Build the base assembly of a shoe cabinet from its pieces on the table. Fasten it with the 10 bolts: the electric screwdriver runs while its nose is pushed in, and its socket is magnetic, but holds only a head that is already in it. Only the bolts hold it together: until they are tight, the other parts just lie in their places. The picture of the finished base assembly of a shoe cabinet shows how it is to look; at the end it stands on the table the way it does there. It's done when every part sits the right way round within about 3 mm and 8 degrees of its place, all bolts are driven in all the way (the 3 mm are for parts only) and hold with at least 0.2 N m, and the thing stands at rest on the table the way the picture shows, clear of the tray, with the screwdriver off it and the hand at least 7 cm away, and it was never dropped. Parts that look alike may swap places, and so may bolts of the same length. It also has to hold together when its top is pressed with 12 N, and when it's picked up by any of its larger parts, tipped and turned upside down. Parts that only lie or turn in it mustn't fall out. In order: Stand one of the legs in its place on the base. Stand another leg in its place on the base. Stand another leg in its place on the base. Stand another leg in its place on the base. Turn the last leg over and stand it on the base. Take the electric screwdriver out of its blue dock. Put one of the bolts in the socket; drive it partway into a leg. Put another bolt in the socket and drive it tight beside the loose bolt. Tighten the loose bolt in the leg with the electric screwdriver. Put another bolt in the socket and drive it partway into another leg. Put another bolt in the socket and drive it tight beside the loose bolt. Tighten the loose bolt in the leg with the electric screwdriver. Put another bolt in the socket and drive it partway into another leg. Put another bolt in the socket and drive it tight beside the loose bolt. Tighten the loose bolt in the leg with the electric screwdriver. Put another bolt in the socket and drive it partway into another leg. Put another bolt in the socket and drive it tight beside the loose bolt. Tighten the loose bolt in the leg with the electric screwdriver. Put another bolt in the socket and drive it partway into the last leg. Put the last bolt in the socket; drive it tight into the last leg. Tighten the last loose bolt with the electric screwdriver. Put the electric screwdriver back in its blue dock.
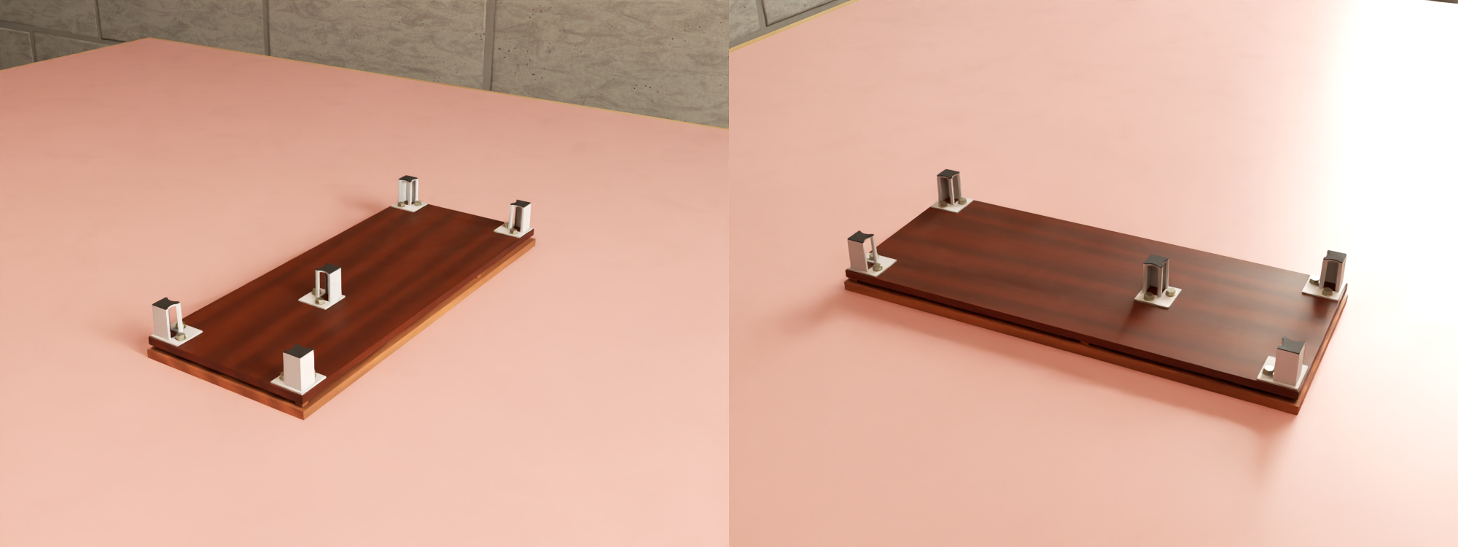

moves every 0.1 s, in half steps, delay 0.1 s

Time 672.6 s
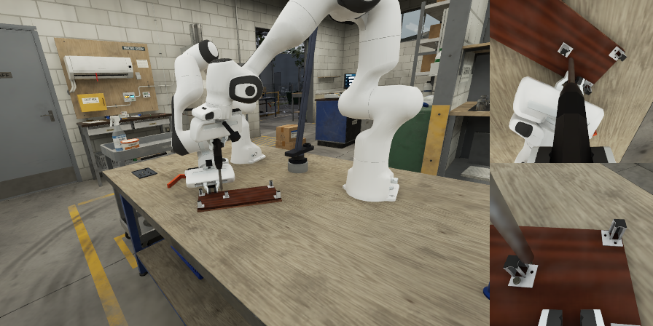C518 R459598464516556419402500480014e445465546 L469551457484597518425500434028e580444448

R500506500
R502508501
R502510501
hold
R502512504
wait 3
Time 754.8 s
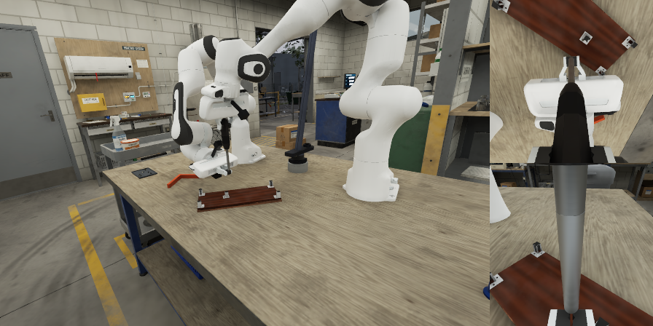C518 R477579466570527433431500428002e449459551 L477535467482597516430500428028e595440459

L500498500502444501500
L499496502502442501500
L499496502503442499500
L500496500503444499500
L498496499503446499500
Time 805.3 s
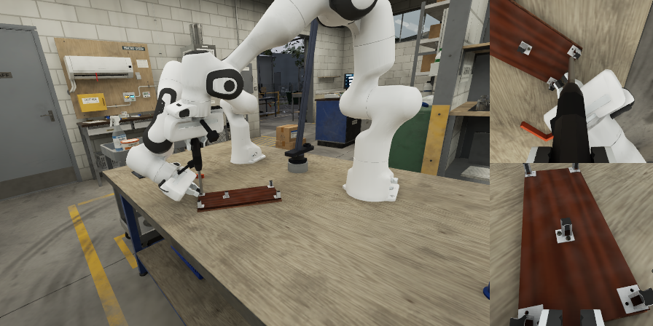C518 R447593458582556494493500400017e440479536 L454546442483597518426499433030e570449441

R430464550502516511495
R417476558505524515500
R409484563504530519500
R408488564505534522500
R407492566508536524500
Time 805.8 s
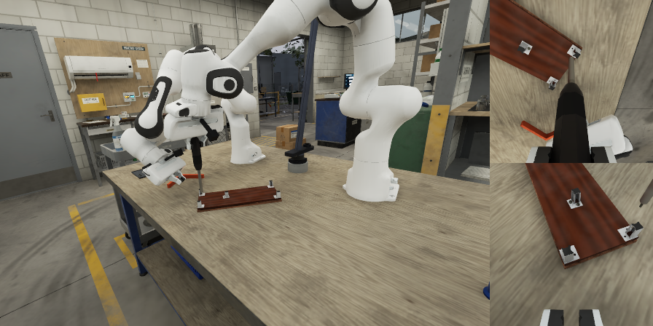C518 R424586473569568478470500405012e443465549 L454546442483597518426499433030e570449441

R410494566511536524500
R412496569512534522500
R414498573513534520500
R417498577513534520500
R418498578514534519500
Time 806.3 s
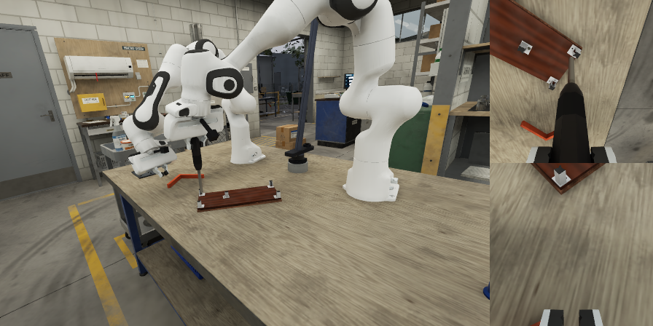C518 R401585492545583467441500419012e446458557 L454546442483597518426499433030e570449441

R422502580517534518500
R426506585517532518500
R429510587518532516500
R433516592519534515500
R436518595520534513500
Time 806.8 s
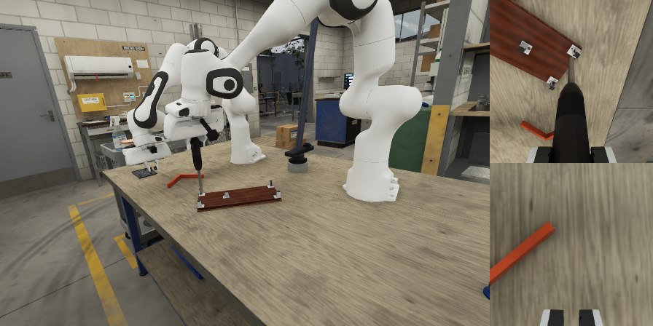C518 R383586512525592468421500439012e446455561 L454546442482597518426499433030e570449441

R440516597522534514500
R442516596523534512500
R445516596524534511500
R447520597523536508500
R449520598524536506500
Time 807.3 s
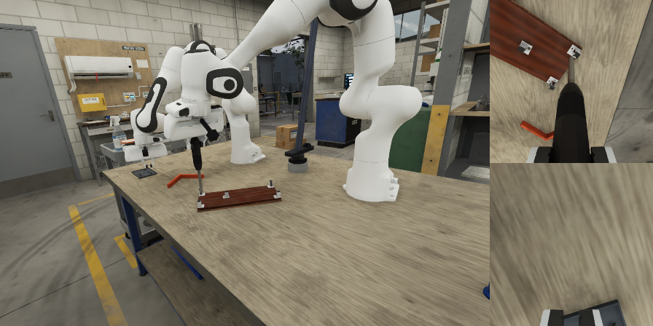C518 R366590540505598483405500470012e443457562 L454546442482597518426499433030e570449441

R455526592524534506500
R462528578521528504500
R473532556515520503500
R479530539511514502500
R489524521506508502500
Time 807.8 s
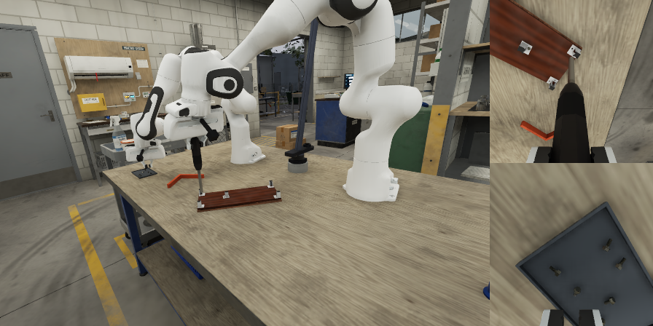C518 R358597558501600497400500492012e438462560 L454546442482597518426499433030e570449441

R495520508504502500500
R499512502
hold
R500500500
hold
hold
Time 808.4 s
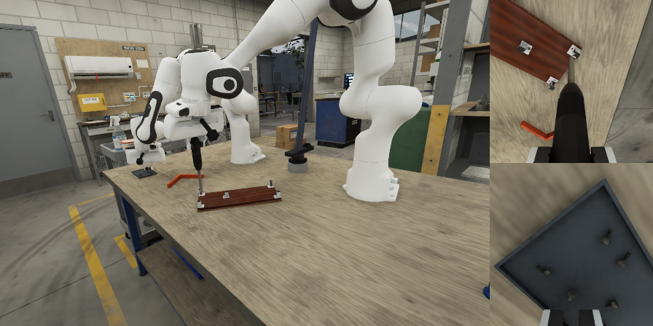C518 R357600560500600500400500494012e435466558 L454546442483597518426499433030e570449441

hold
hold
hold
hold
hold
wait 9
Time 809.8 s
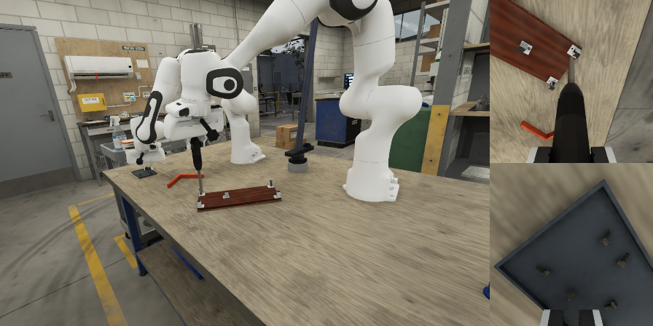C518 R357600560500600500400500494012e435466558 L454546442483597518426499433030e570449441

hold
hold
hold
hold
hold
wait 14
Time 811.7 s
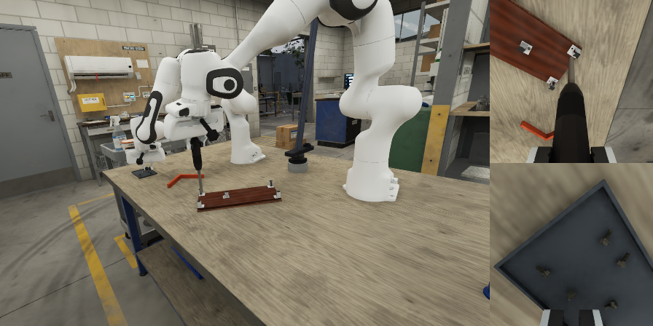C518 R357600560500600500400500494012e435466558 L454546442483597518426499433030e570449441

R500504493499502502500
R500506488499504502500
R500506488
hold
hold
hold
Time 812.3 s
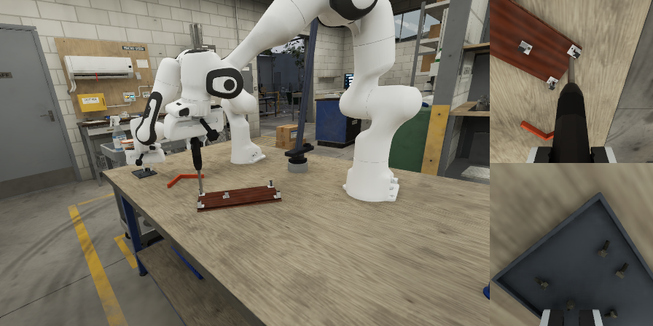C518 R357601558500600500400500496012e435466557 L454546442483597518426499433030e570449441

hold
hold
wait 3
R501502498
hold
hold
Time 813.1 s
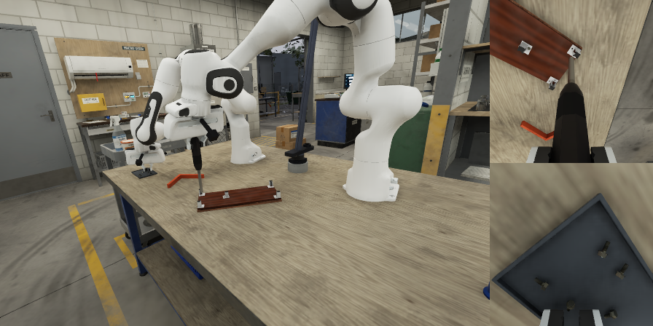C518 R357601558500600499400500496012e435466557 L454546442483597518426499433030e570449441

hold
R499502502
R499504502
R500506500
hold
R500502500
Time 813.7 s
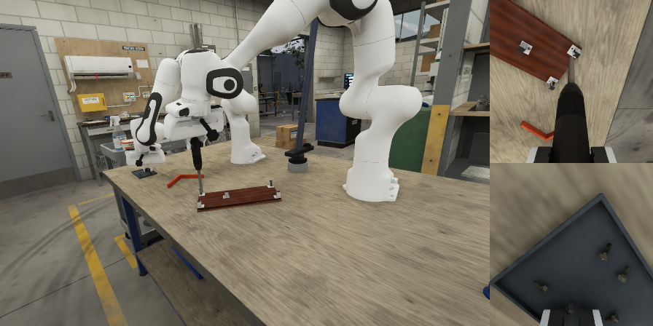C518 R357602558500600499400500496012e435467557 L454546442483597518426499433030e570449441

hold
R502502501
R502504501
hold
R499502502
R499502502
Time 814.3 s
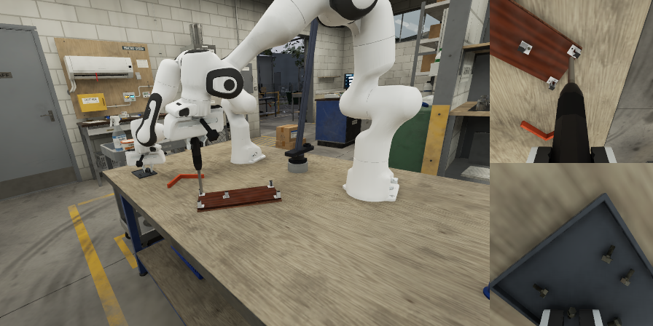C518 R357603558500600499400500496012e434467557 L454546442483597518426499433030e570449441

R500502500
hold
hold
hold
hold
hold
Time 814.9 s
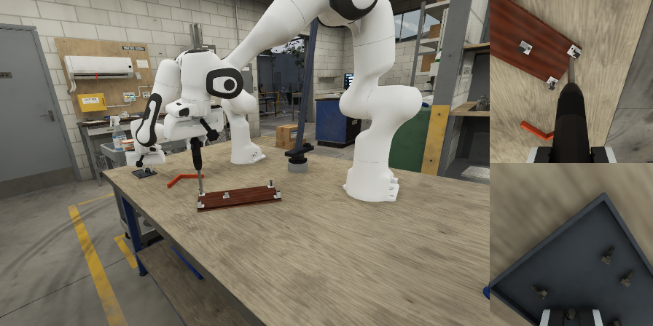C518 R357603558500600499400500496012e434467557 L454546442483597518426499433030e570449441

hold
hold
hold
hold
hold
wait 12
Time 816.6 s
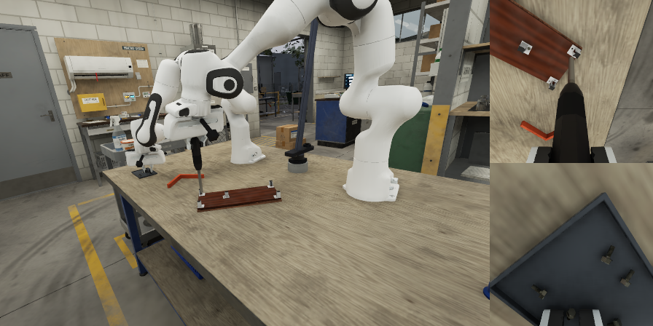C518 R357603558500600499400500496012e434467557 L454546442483597518426499433030e570449441

hold
hold
hold
hold
hold
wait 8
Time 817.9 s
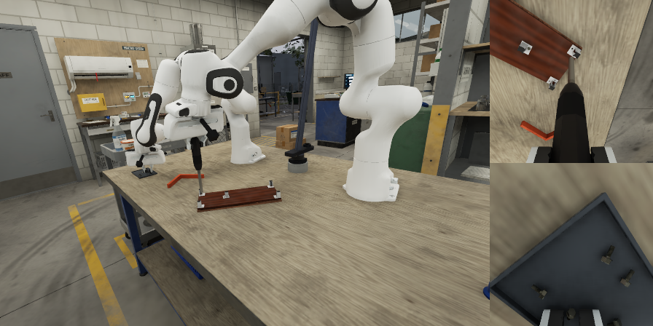C518 R357603558500600499400500496012e434467557 L454546442483597518426499433030e570449441

hold
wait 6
R500500500502500501497
hold
R500500500500500500497
hold
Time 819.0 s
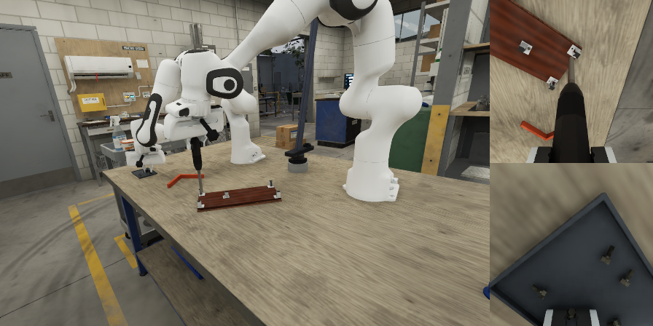C518 R357603558499600500400499496008e434467556 L454546442483597518426499433030e570449441

hold
hold
hold
R500494500
R500490500
R497492498
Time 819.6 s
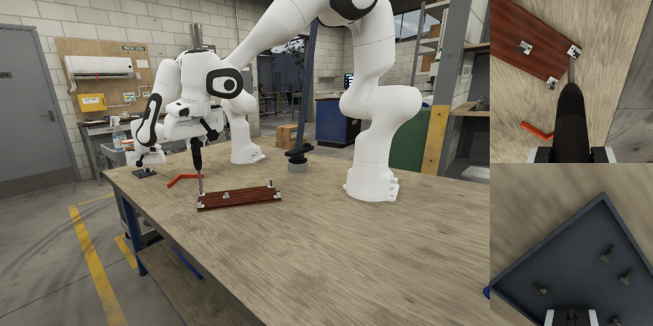C518 R357602558499600500400499496006e435467557 L454546442483597518426499433030e570449441

R494498494
R493498493
R494500494
hold
R499504497
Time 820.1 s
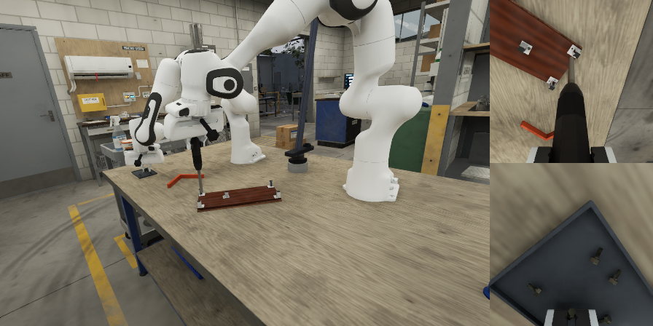C518 R355602557499600500400499496006e435467556 L454546442483597518426499433030e570449441

R498504499
R500506500
hold
R500502500
hold
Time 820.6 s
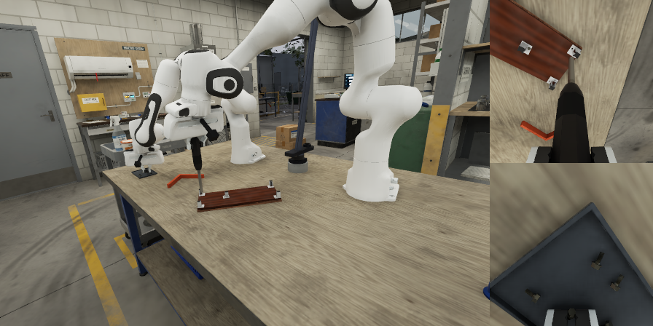C518 R355603557499600500400499496006e434468556 L454546442482597518426499433030e570449441

hold
hold
hold
hold
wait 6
R500500500500500500506
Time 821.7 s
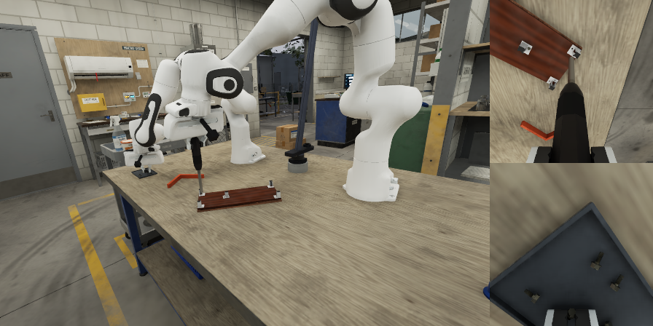C518 R355603557499600500400499496006e434468556 L454546442483597518426499433030e570449441

hold
hold
R500496500
R500492500500502500500
R501490503500510500500
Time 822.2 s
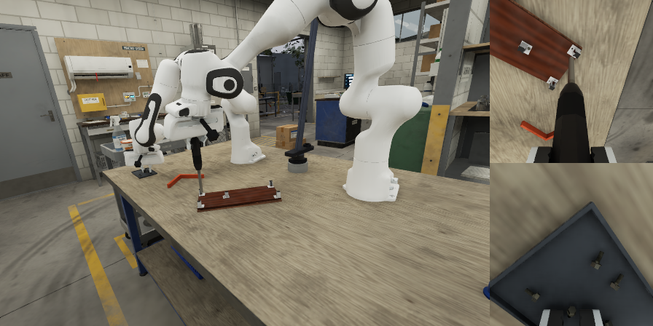C518 R355602557499600500400499497012e434467556 L454546442483597518426499433030e570449441

R502490504500518500500
R503490507500524500500
R502492508500526500503
R503498507500524500500
R502500504500520500497
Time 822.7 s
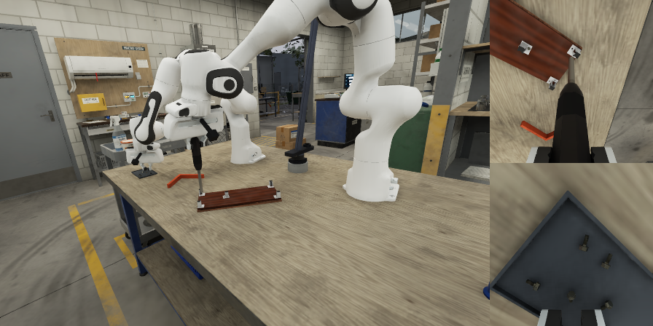C518 R356600558499600500401499515015e436466556 L454546442483597518426499433030e570449441

R501502503501512498500
hold
hold
hold
hold
hold
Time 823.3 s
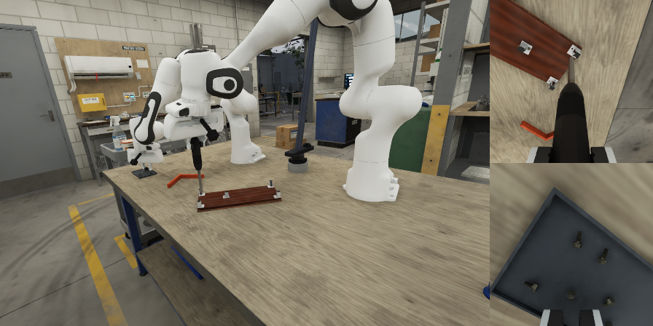C518 R356600558500600500402500522012e436467555 L454546442483597518426499433030e570449441

R500500500499500502503
hold
hold
R500500500501500498497
hold
hold
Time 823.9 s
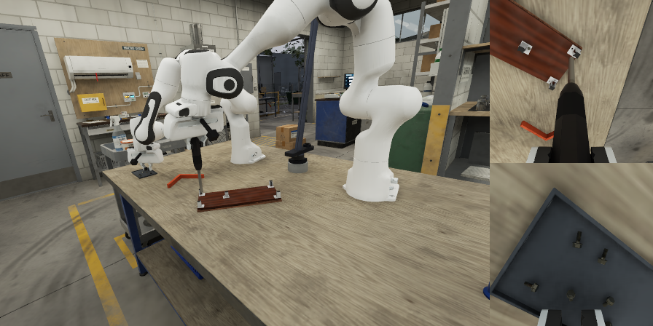C518 R356600558499600500402499522015e436467555 L454546442483597518426499433030e570449441

hold
hold
hold
hold
R500500500499500502503
hold
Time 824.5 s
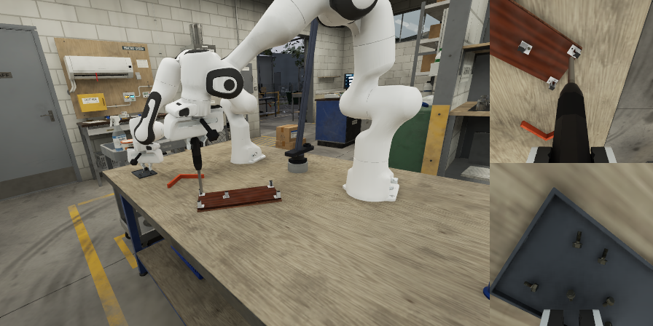C518 R356600558500600500402500522012e436467555 L454546442483597518426499433030e570449441

hold
R500500500499500497497
hold
R500500500500500500497
hold
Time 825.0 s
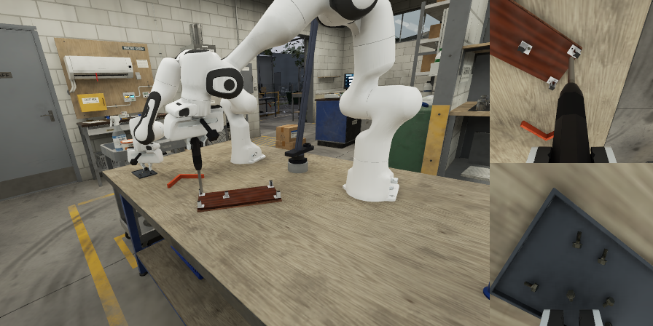C518 R356600559500600500402500522012e436467555 L454546442483597518426499433030e570449441

hold
hold
hold
hold
hold
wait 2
